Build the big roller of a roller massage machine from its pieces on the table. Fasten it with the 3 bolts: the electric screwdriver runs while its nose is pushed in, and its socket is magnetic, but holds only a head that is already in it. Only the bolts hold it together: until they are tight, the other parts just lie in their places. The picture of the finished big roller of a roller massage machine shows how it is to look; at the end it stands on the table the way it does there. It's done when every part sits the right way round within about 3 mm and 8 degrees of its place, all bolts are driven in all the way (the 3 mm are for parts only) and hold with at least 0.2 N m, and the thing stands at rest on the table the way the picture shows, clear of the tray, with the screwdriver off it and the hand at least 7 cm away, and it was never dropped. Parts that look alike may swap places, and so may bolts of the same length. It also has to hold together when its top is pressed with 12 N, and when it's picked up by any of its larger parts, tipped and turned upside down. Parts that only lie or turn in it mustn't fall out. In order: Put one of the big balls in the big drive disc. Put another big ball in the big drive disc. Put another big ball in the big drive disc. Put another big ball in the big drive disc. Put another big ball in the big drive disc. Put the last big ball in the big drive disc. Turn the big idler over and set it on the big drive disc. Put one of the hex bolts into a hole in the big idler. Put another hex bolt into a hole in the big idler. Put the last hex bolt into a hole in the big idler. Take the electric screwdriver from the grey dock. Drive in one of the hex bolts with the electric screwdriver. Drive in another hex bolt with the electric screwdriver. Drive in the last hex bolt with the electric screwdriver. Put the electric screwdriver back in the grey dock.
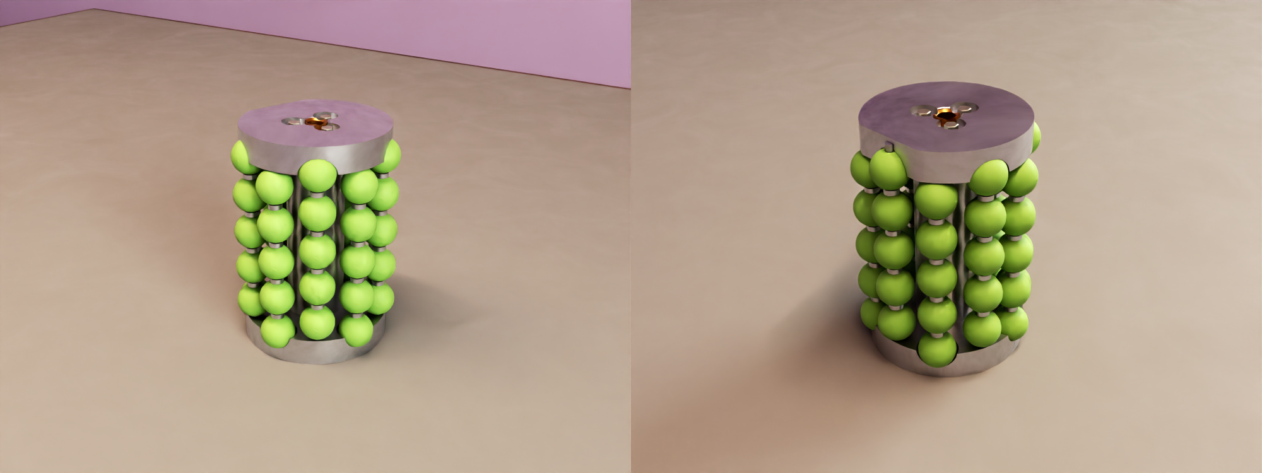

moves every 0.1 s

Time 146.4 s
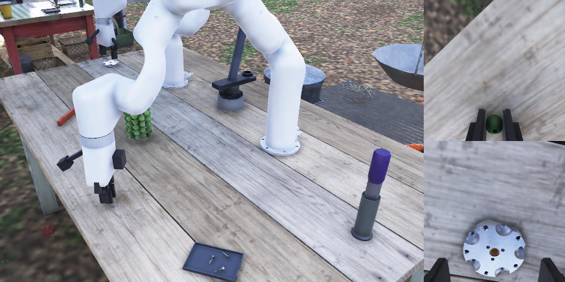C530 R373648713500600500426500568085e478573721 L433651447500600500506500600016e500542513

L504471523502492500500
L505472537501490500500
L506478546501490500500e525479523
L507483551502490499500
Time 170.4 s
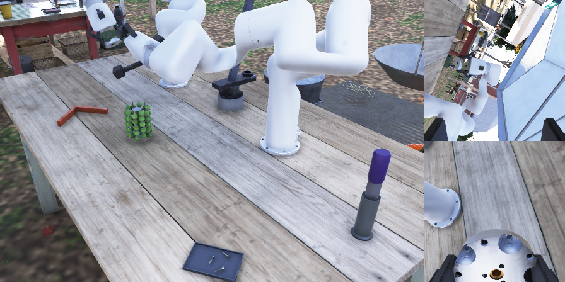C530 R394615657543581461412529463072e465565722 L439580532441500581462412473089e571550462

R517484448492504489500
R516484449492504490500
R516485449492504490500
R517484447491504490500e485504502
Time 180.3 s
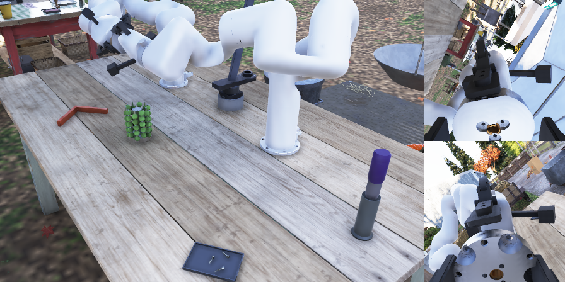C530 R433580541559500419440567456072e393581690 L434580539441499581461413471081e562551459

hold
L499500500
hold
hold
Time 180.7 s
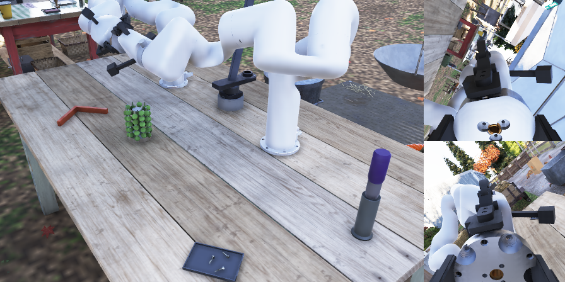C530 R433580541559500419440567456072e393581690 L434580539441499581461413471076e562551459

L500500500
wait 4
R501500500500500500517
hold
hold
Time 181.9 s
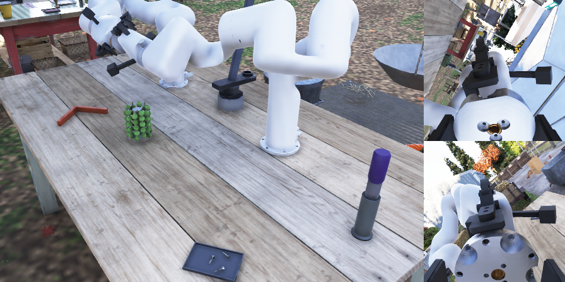C530 R433580541559500419440567456089e393581690 L434580539441499581461413471076e561551459

R497500504
R494499509
R489499514
R487500518
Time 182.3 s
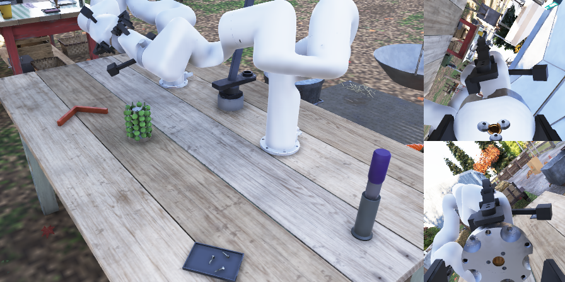C530 R430579545559500419440567456089e396580695 L434580539441499581461413471076e562551459

R487500517
R491500514
R494500508
hold
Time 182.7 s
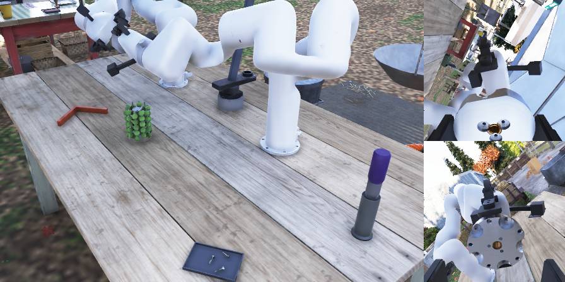C530 R427579550559500419440567456089e401580701 L434580539441499581461413471076e562551459

hold
R500500500
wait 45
R499499501501499501500 L501500498499500500500
R495495504502499502500 L505503493497501499500
R489491504503498505500 L508507490494502498500
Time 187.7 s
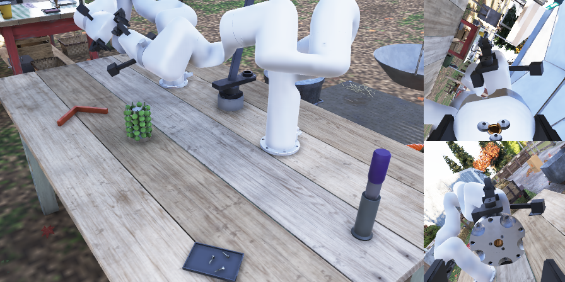C530 R426579551560502420440567456089e402578702 L435580537442501581460412473076e563549460

R480491499505496509500e504474494 L507512492489503496500
R473494494508494513500 L505516497485504494500
R468495492509494514500 L502518500484505493500
R466496492510493515500 L501519500483505493500
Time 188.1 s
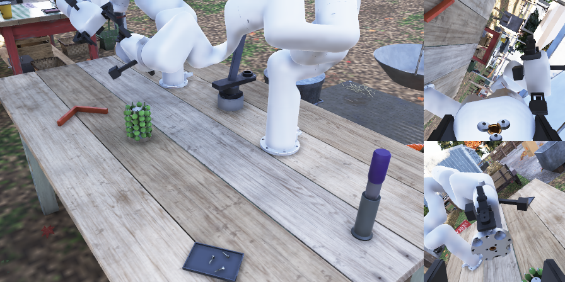C530 R415576549563519425432560458089e403565697 L437587535447522582452412492076e565539470

R465498493510493515500 L500519501482505493500
R466498495510494515500 L501519501482504493500
R470500500509494514500 L501518500482504493500
R475500506509493515500 L501519500483505493500
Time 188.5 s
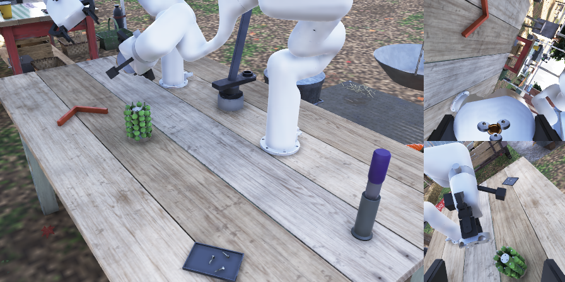C530 R402575548563543435424550459089e403552686 L437595536456548576444419518076e561528484

R480502513510494515500 L500518500483505493500
R485500518510494515500 L500518499483505493500
R489502522510494514500 L501517500483505493500
R490503525510494514500 L501517500482505493500
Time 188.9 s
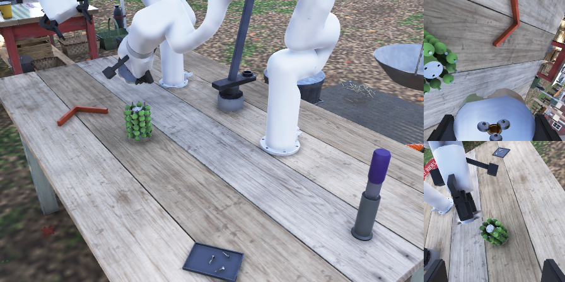C530 R395576555557564448418539459089e408545682 L438603536467569564438433541076e555522497

R494504528510493515500 L501517500482504493500
R496506531510493515500e515489505 L501517501483504493500
R499507533510493515500 L501517500483504493500
R502507535510494514500 L501517500482505493500
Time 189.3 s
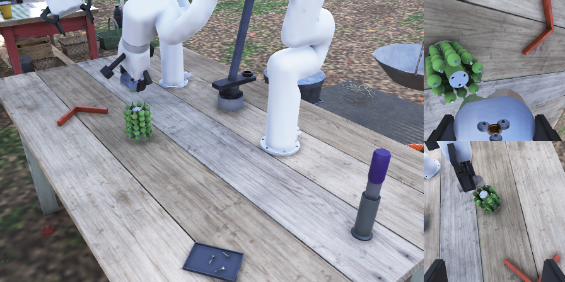C530 R392578568545581463415527455089e415540685 L438610536479587546436453560076e550520508

R503506537510494514500 L501518499482505493500
R502507538510493514500 L501517498483505493500
R504506538510493515500 L501516498483504493500
R504506539510493515500e519501518 L501516498483504493500
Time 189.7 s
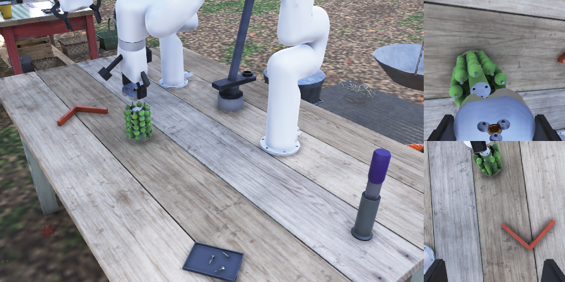C530 R394581584528593478414515450089e424538691 L438618535491597523437477574076e542519518

R503506538510494514500 L502516498483505493500
R502508536510494514500 L501516498485505494500
R502511529510494514500 L500514500490503497500
R501515522509494513500 L501512500494501498500
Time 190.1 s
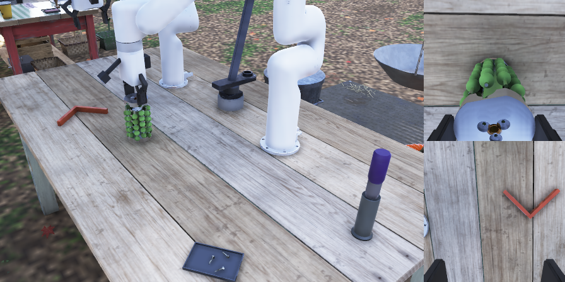C530 R394584599509599493417504445089e432539698 L439625534500600502440499580076e536521527

R502517511507495509500 L500506499
R500516504504498505500e501502502
R500509500
R500503500
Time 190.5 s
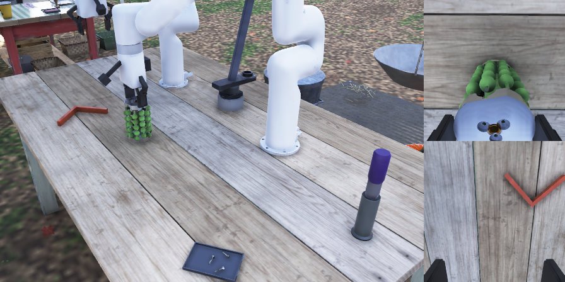C530 R394590602501600500419501441089e433540700 L439627534501600500441501580076e535521528

hold
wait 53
L500500501
L500501501500499500500
hold
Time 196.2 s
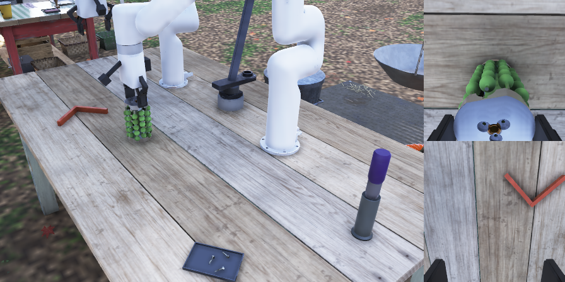C530 R394590602501600500419500441089e433540700 L439627534501600500440500580076e535521528

L500501500
hold
hold
L499500500
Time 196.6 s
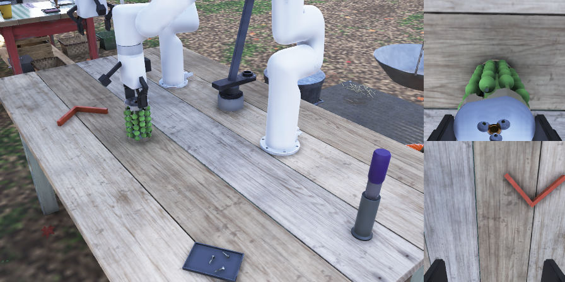C530 R394590602501600500419500441089e433540700 L439627534501600500440501580076e535521528

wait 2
L500500500
hold
L500501501
hold
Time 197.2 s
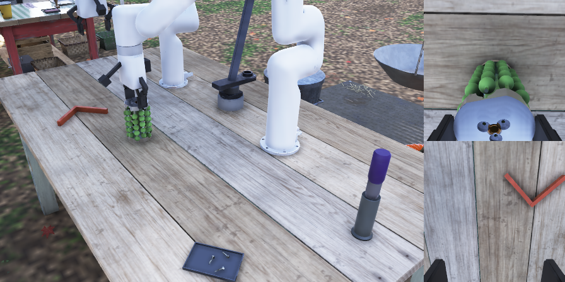C530 R394590602500600500419500441089e433540700 L439628534501600500440501580076e535521529

L500501500
L500502500
hold
L500502500
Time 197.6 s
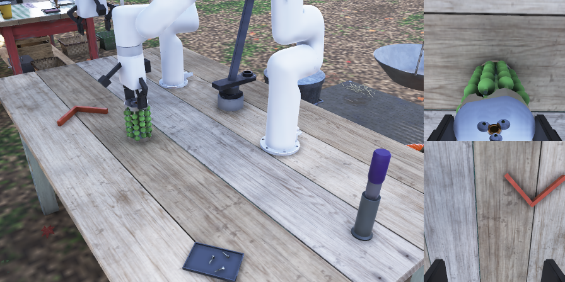C530 R394590602501600500419500441089e433540700 L439628534501600500440500580076e534522529

hold
hold
L500500500
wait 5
L500500500
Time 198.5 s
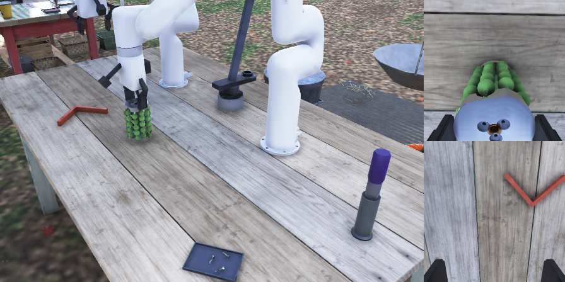C530 R394590602501600500419500441089e433540700 L439629534501600500440500580076e534522529

L500501500
L500503500
L500503500
L500503500
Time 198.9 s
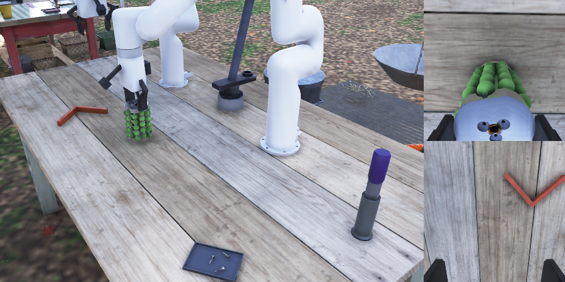C530 R394590602500600500419500441089e433540700 L439630534501600500440501580076e534522530

L500503500
L500504500
hold
hold
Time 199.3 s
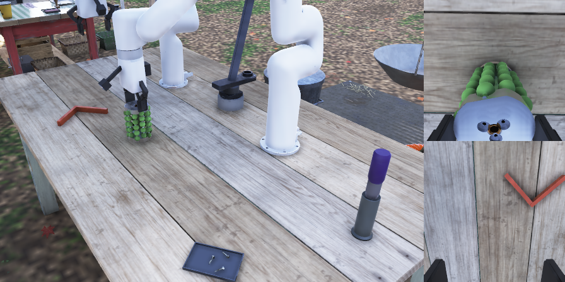C530 R394590602500600500419500441089e433540700 L439631534501600500440501580076e533522530

hold
hold
hold
hold
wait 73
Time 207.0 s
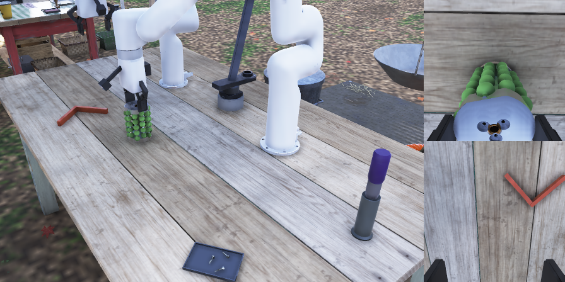C530 R394590602500600500419500441089e433540700 L439631534501600500440501580076e533522530

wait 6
L500501500500500500514
L500501500500500500512
hold
hold
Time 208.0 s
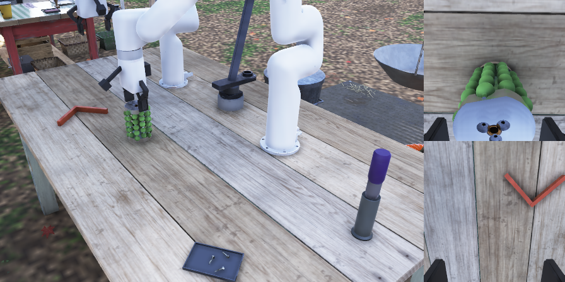C530 R394590602501600500419500441089e433540700 L439631534501600500440501580089e533522530

hold
L500493500
L500483500
L504477491
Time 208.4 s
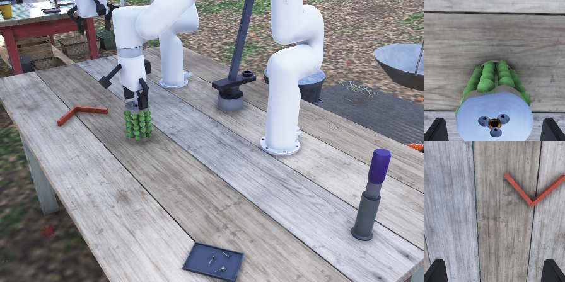C530 R394590602501600500419500441089e433540700 L439627534501600500440500580088e535521529

L511479478500500500460
L518487464500500500460
L523496457500500500460
L527505451500500499460e523499466
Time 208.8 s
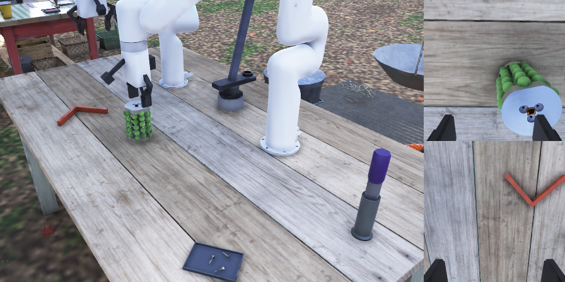C530 R394590602501600500419500441089e433540700 L446622521500600500440500580071e544519516

L525507452500500500460
L525508451499500500460
L525507451499500500460
L524506452500500500468
